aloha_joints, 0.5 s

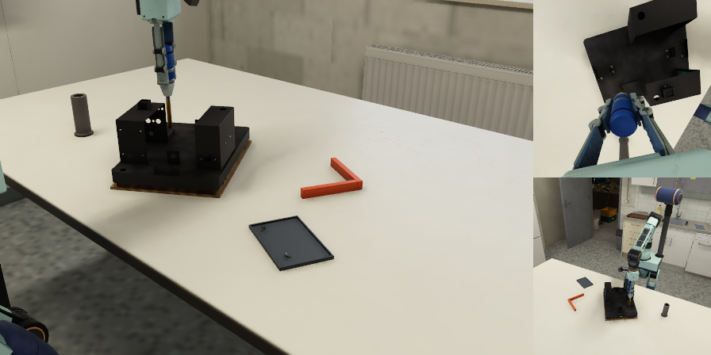R joints -28 36 -27 89 18 60 53, 563 84 188, 0 0 -100, -84 -54 0, 36. Torso joints 327. Base. Camera -203 -953 514, 66 62 -42, 69 -73 0
[-0.487, 0.621, -0.474, 1.555, 0.313, 1.045, 0.928, 0.26, 0.327, 0.000, 0.000, 0.000]

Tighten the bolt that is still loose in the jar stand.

[-0.485, 0.632, -0.470, 1.557, 0.318, 1.032, 0.926, 0.01, 0.327, 0.000, 0.000, 0.000]
